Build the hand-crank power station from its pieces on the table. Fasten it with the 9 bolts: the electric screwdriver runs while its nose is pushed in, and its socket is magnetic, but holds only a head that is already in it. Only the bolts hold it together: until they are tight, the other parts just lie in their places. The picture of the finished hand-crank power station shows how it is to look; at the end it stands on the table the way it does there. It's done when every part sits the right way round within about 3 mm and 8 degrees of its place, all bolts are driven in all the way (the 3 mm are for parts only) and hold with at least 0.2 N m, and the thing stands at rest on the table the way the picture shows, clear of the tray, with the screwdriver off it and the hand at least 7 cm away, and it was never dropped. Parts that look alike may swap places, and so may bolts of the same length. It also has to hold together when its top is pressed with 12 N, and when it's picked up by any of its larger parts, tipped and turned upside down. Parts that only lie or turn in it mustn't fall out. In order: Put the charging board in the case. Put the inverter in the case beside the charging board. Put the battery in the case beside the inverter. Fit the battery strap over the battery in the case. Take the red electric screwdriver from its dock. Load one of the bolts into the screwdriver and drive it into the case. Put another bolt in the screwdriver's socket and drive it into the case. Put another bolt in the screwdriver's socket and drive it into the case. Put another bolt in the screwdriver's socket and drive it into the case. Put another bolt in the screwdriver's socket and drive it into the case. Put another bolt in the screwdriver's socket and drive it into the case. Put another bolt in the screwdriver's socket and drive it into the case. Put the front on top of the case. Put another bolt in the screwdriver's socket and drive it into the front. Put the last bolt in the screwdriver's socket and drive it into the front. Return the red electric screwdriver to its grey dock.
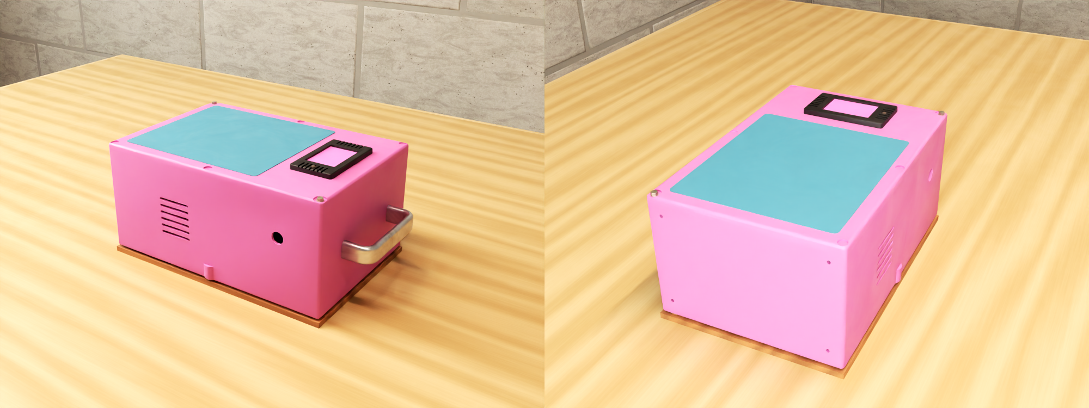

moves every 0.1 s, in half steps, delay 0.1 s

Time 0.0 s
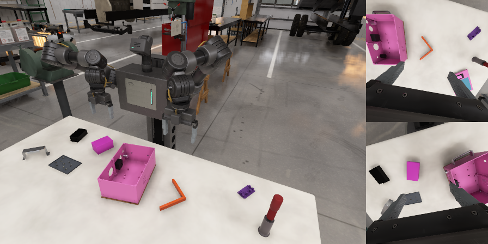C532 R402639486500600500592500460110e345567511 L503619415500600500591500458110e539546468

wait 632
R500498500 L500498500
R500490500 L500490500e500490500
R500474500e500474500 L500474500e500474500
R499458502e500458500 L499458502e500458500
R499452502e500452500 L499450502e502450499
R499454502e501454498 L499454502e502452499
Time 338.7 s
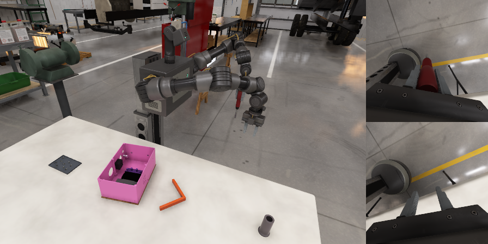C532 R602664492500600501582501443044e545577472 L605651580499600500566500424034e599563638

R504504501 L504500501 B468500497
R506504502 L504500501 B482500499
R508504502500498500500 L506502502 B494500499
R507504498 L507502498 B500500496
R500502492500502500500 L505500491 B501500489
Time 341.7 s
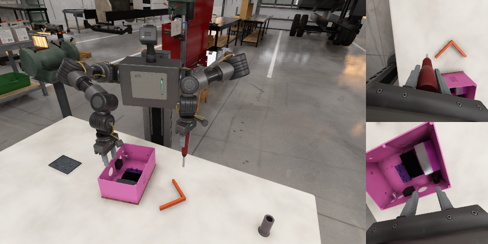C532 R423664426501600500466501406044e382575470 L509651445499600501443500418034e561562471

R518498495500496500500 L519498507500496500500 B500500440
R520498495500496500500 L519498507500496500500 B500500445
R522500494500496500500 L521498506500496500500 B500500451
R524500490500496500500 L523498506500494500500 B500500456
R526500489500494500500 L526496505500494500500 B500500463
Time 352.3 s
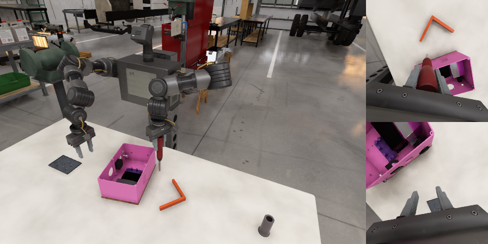C532 R393664437501600500447501415044e371577494 L482651438499600501427500431034e540564445

R459528528500512500500
R446538537500516500500
R441544542500520500500
R437548547500522500500
R432548550500522500500
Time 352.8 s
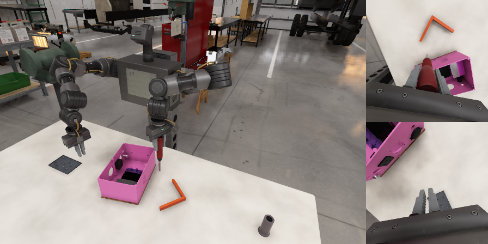C532 R383672445501600500437500423009e357581498 L482651438499600501427500431034e540564445

R430550549500522500500
R428552549499524502500
R426554550501524502500
R426552550502524501500
R433550548500522500500
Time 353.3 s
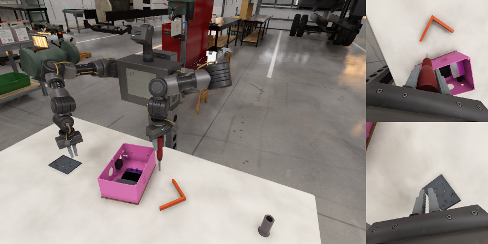C532 R364686457500600499422500437009e339589506 L482651438499600501427500431034e540564445

R441546542500520500500
R452538532500516500500
R460532524500512500500
R475524516
R488520507499502502500
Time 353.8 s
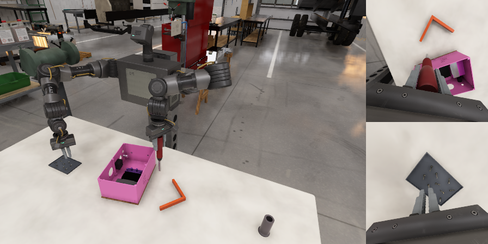C532 R350697467500600500413500451009e327597515 L482651438499600501427500431034e540564445

R497514503
R501508502500502500500
hold
hold
hold
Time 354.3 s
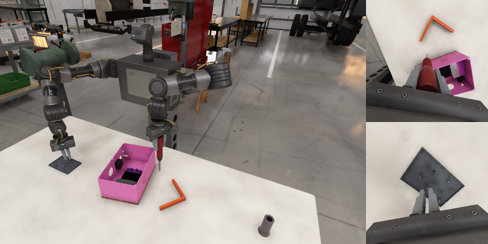C532 R348701468500600500412500453009e326599516 L482651438499600501427500431034e540564445

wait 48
R500502500
R499506502
R501510502500498500500
R501518502
R499522502
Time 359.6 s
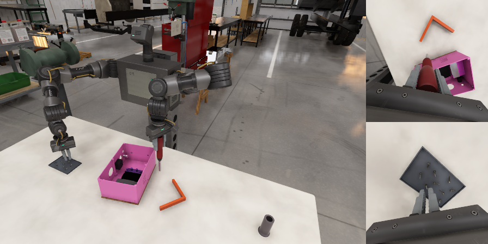C532 R348702468500600500412500452009e326600516 L482651438499600501427500431034e540564445

R499520502
R500514500
R500510500
R499506502
R499504502
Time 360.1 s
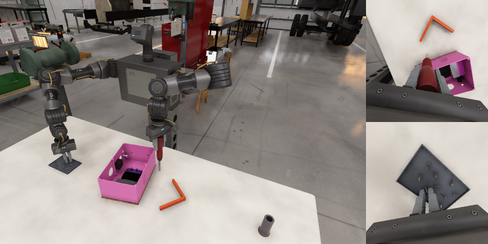C532 R348706469500600500412500452009e326603515 L482651438499600501427500431034e540564445

R501504502
R502504501
R502504501500500500492
hold
hold
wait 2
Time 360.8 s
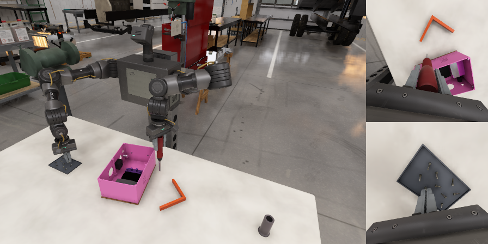C532 R348706469500600500412500452002e327603515 L482651438499600501427500431034e540564445

hold
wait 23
L500496500
R499498502 L499484502
R499490502e500486500 L499468502
R500474500 L498442501e501454525
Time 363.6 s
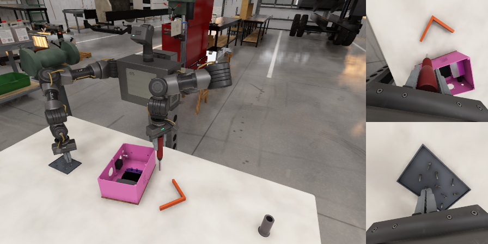C532 R348706469500600500412500452002e326602515 L482649438499600501428501431034e540562446

R505464497499500498500 L496424501e498442537
R513458497494496490500 L488416507
R527454493489490480500 L474418511500498500500e478438535
R545464494481482466500 L456438517500492500500e458442530
R564470493472476453500 L436458520500490500500
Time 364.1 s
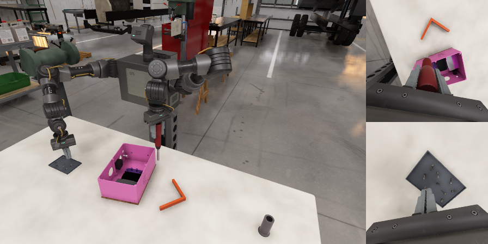C532 R351697468507600496414503449002e323598519 L480632439499600502428500431034e538550453

R577468490464472444500e442530575 L414478526500486500500
R586464489458472441500 L400492530500484500500
R589464487454474441500 L395500533500482500500e402486495
R585464486453476445500 L397502534500484500500
R585460486449478446500 L398500532500484500500
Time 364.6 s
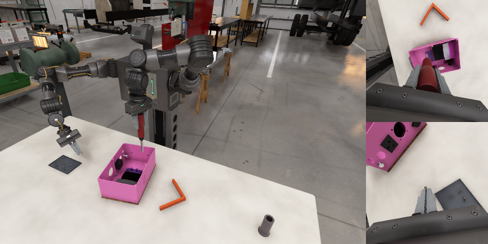C532 R371689465553580473435519427002e311606536 L457627446500600501438501422034e518543454

R587458487445480445500 L398498530500482500500
R580462489444484447500 L397498527500482500500e403498514
R569466492449488451500 L394496529499482502500
R549472497461494462500 L396496529499482502500
R534478497472496475500 L398496530500484500500
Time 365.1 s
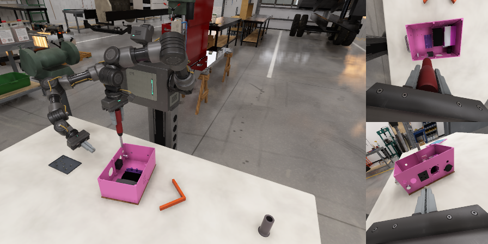C532 R392679462585532459455506411002e309628544 L430627453500600501451501413034e492543457

R518486497483498487500 L399496528498484499500
L399498526498482501500e403510543
R502498501 L409498522499484502500
L427498517500488500500
L449502511500492500500
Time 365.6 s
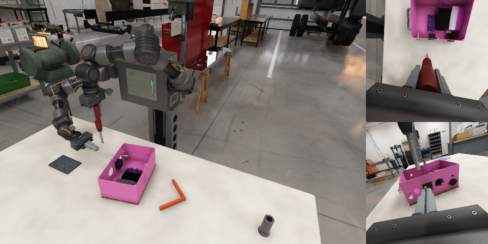C532 R396676461589516457457499410002e311635545 L404627460500600501465501406034e466546466

L469508508499496502500
L484512504499498502500
L496512501
L500508500
L501504502
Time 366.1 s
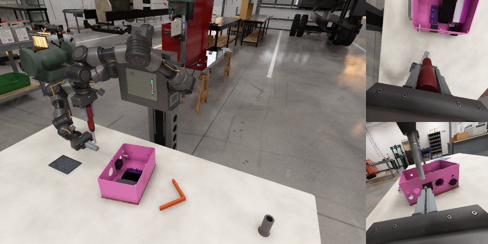C532 R397676461589516457457499410002e311635545 L396629462500600501468501405034e458549469

hold
hold
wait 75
R499496502
R499490502
R497484503
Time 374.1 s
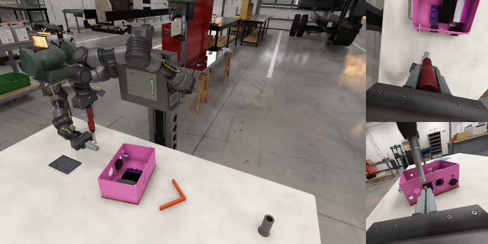C532 R396676461589516457457499410002e311635546 L396630462500600501468501405034e458550469

R496482505
R497484503
R499488502
R500494500
R500496500
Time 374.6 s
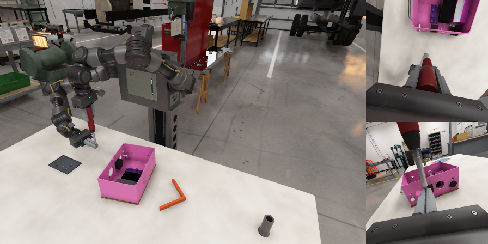C532 R396672462589516457457499410002e310632547 L396630462500600501468501405034e458550469

hold
R501496502
R502496501
hold
R501498502
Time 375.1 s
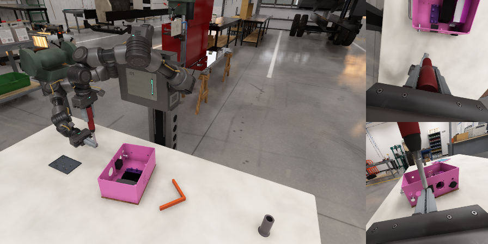C532 R396671462589516457457499410002e310632547 L396630462500600501468501405034e458550469

R499498504
R496498501
R497498497
R499498496
R503498497
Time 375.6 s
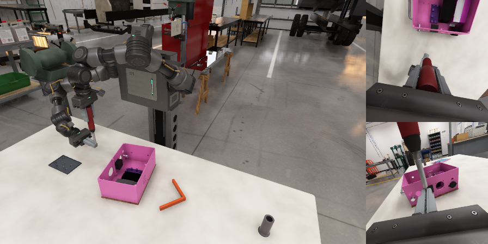C532 R395671462589516457457499410002e309632547 L396630462500600501468501405034e458550469

R506498502
R505496504
R500498506
R496498505 L500498500500502500500
R494498500 L500500500500510500500
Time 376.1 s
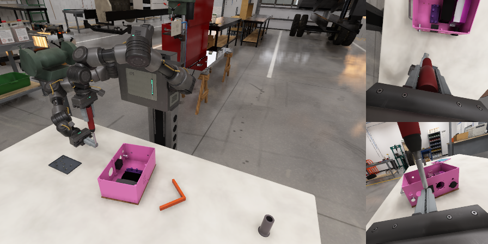C532 R396671462589516457457499410002e309632547 L396630463500600501468501405034e458550469

R497498497 L502500501500520500500
R501496496 L502500501500530500500
R505496497 L501498502500540500500
R504496499e500496494 L501498502500550500500
L499500502500556500500e502486515
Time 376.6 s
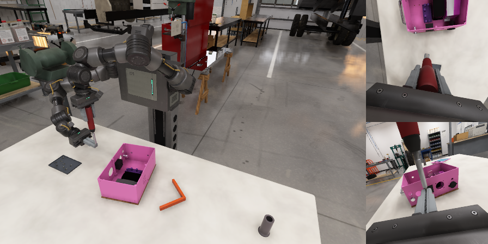C532 R395671462589516457457499410002e309632547 L396630462500600501445501416034e458549470

L499500502500558500500
L499500502499558502500
R502498501 L502500501499556502500
L502500501499556502500
L502500499500558500500
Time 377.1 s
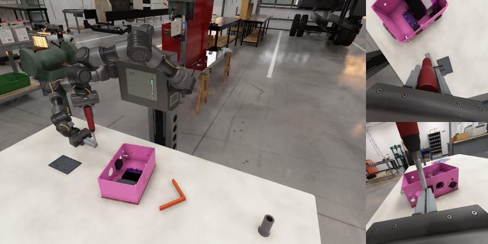C532 R396671462589516457457499410002e309631546 L396630462500600501411500455034e459545473

L500500500500558500500
L500500500500558500500
L501500502498556501500
L502500501499556502500e502486515
R502496501 L502500501500556500500
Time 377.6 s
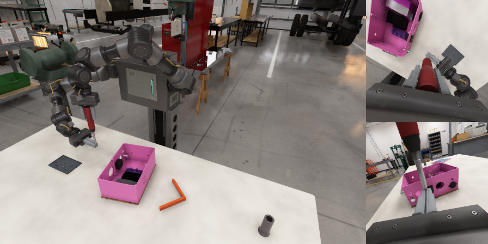C532 R396671462589516457457499410001e309631546 L396630462500600501400500505034e459543476

L500500500500558500500
L500500500500558500500e500498500
L500500500499556502500
R500498500 L500502500499556502500e501502496
L502502501500558500500
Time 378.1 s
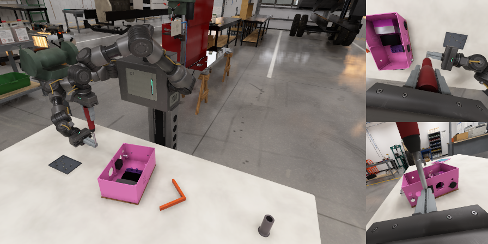C532 R396671462589516457457499410002e309631546 L396630462500600501416500554034e459541478

L502500501500556500500e500500500
L500500500500552500500e502502494
L500498500500542500500
R500500500 L502498501500518500500
L502498501500498500500
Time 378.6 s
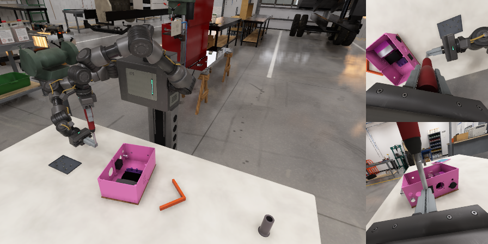C532 R396670462589516457457499410002e309631546 L396630461501600501447500585034e459541478

hold
hold
L502498501500498500500
hold
hold
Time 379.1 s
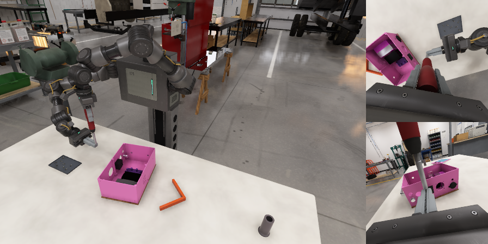C532 R396670462589516457457499410002e309631546 L396630461500600501445500583034e459541478

hold
hold
L500498500
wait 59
R499498502
R499498502500500500515
R500498500500500500510
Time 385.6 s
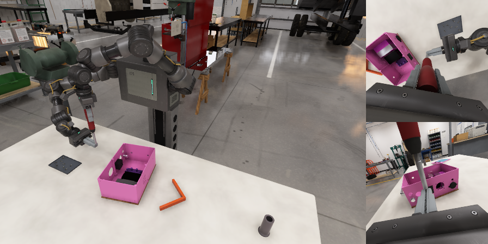C532 R396670462589516457457499410002e309631546 L396630461500600501445499583034e459541478

R502498501
hold
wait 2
R499498502
R495500503
R492500506
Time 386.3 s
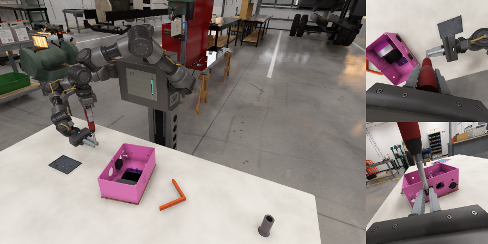C532 R396670462589516457457499410012e309630547 L396630461500600501445500583034e459541478

R485502508 L509498498
R481504509504500501503 L521498498
R475512508511502505500 L543498493
R472518505522504512497 L567498492
R465528500540510521500 L585498486
